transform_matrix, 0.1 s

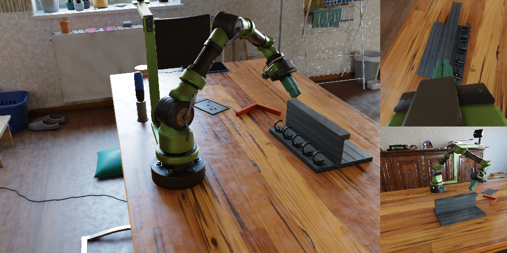R 465 163 919, 27 -68 -68, -90 -44 7, 6. Camera -171 -1057 1447, 18 88 -44, 97 -22 -4
matrix: 0.348 -0.896 0.275 0.465 -0.592 -0.438 -0.677 0.163 0.727 0.073 -0.683 0.919; gripper: 0.006

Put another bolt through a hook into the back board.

matrix: 0.426 -0.901 0.079 0.447 -0.743 -0.399 -0.537 0.146 0.516 0.170 -0.840 0.920; gripper: 0.000
